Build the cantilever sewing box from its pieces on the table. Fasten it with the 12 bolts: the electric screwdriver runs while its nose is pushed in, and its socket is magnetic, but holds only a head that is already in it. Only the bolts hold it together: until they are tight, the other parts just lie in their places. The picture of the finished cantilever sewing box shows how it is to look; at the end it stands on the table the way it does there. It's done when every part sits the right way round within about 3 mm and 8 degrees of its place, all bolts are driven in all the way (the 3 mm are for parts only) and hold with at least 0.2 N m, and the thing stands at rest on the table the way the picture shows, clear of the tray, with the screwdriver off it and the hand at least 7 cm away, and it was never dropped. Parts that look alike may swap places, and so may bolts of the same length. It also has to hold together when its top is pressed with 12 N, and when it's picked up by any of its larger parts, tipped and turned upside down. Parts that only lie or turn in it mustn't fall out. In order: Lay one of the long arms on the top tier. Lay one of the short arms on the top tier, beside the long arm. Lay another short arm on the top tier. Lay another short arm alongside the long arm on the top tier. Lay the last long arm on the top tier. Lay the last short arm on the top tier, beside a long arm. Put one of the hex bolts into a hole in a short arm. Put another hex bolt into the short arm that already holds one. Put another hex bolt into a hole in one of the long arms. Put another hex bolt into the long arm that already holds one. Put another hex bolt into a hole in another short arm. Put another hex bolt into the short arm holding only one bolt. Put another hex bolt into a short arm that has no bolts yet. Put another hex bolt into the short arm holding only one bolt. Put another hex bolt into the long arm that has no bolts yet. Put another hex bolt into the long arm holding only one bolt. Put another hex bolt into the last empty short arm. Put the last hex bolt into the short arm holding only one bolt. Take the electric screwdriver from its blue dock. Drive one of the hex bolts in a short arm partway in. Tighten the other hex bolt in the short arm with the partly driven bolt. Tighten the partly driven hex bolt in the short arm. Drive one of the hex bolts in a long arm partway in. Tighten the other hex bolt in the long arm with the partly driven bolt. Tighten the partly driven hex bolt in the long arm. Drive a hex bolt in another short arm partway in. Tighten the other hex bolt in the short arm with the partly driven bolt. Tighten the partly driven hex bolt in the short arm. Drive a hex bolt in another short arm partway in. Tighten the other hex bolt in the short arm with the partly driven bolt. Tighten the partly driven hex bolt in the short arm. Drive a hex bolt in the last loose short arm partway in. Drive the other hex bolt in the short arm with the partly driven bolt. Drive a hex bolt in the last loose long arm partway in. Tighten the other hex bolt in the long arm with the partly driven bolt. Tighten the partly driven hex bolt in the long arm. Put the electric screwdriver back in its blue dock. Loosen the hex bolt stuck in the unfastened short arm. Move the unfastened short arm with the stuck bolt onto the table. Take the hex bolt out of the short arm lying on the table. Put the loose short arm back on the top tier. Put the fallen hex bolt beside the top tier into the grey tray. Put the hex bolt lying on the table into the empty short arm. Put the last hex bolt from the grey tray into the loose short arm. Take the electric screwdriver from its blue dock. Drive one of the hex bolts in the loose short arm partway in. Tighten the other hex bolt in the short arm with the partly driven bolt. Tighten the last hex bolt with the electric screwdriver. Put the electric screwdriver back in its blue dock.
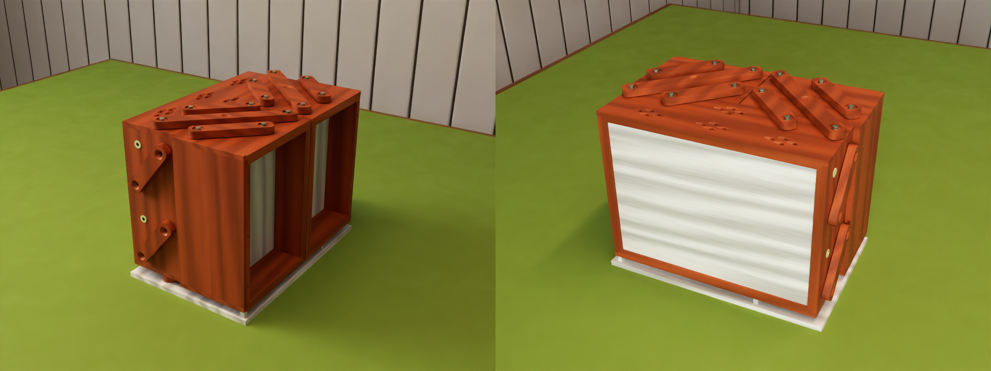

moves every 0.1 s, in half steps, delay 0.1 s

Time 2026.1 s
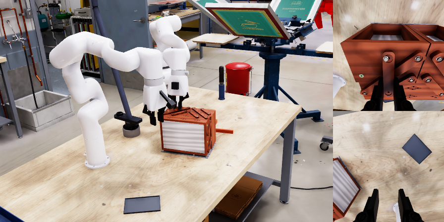C523 R478651580499600499428499431034e386587633 L501671666490597476594501465017e483589781

hold
hold
hold
hold
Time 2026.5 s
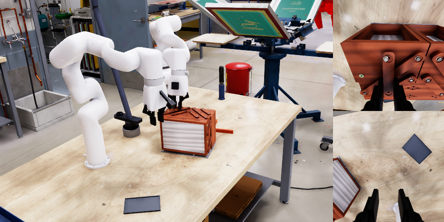C523 R478651580499600499428499431034e386587633 L501671666490597476594501465017e483589781

hold
hold
hold
hold
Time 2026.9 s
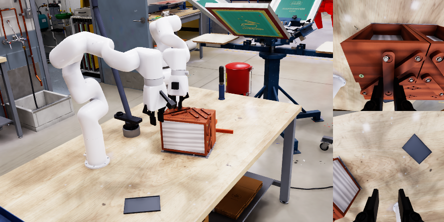C523 R478651580499600499428499431034e386587633 L501671666490597476594501465017e483589781

hold
hold
hold
L500502498
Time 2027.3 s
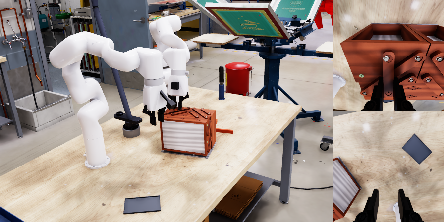C523 R478651580499600499428499431034e386587633 L501671666490597476594501465017e483589781

hold
hold
hold
hold
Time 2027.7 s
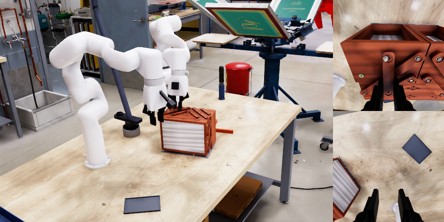C523 R478651580499600499428499431034e386587633 L501671666490597477594501465017e483589781

hold
hold
hold
hold
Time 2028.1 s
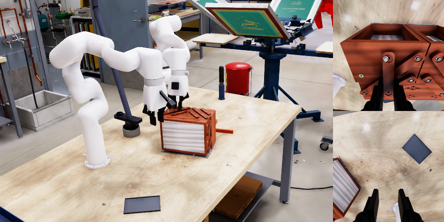C523 R478651580499600499428499431034e386587633 L501671666490597477594501465017e483589781

hold
hold
hold
hold
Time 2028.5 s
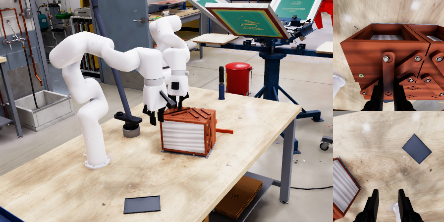C523 R478651580499600499428499431034e386587633 L501671666490597477594501465017e483589781

hold
hold
hold
hold
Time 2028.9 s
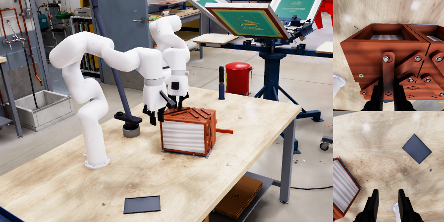C523 R478651580499600499428499431034e386587633 L501671666491597477594501465017e483589781

hold
hold
hold
hold
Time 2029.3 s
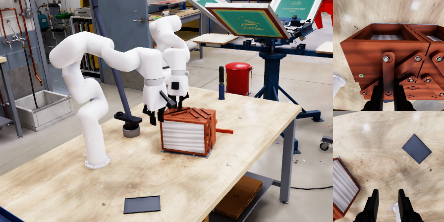C523 R478651580499600499428499431034e386587633 L501671666491597476594501465017e483589781

hold
hold
hold
hold
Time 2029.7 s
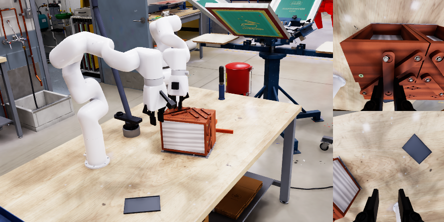C523 R478651580499600499428499431034e386587633 L501671666491597476594501465017e483589781

hold
hold
hold
hold
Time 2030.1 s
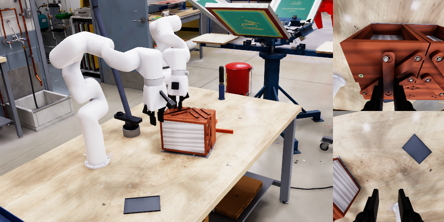C523 R478651580499600499428499431034e386587633 L501671666491597476594501465017e483589781

hold
hold
hold
hold
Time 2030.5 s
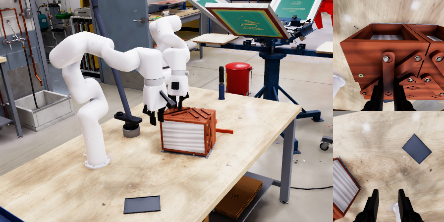C523 R478651580499600499428499431034e386587633 L501671666491597476594501465017e483589781

hold
hold
hold
hold
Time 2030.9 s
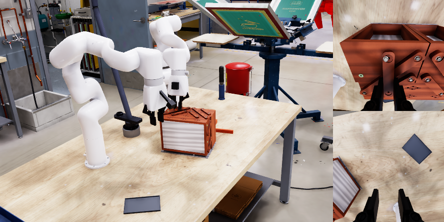C523 R478651580499600499428499431034e386587633 L501671666491597476594501465017e483589781

hold
hold
hold
hold
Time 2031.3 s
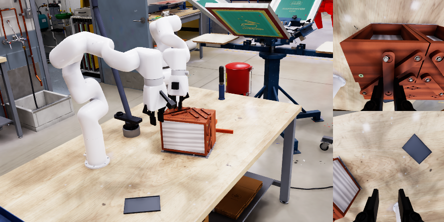C523 R478651580499600499428499431034e386587633 L501671666491597476594501465017e483589781

L500500500
hold
hold
hold
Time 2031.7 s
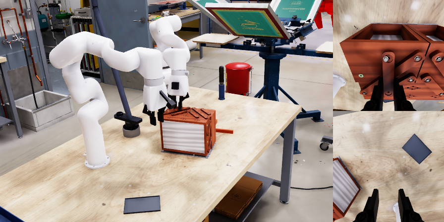C523 R478651580499600499428499431034e386587633 L501671666490597476594501465017e483589781

hold
hold
hold
hold
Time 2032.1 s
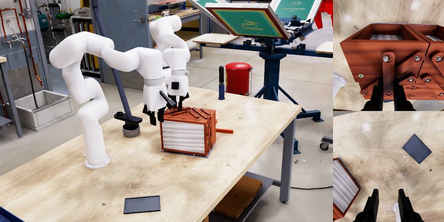C523 R478651580499600499428499431034e386587633 L501671666490597476594501465017e483589781

hold
hold
hold
hold
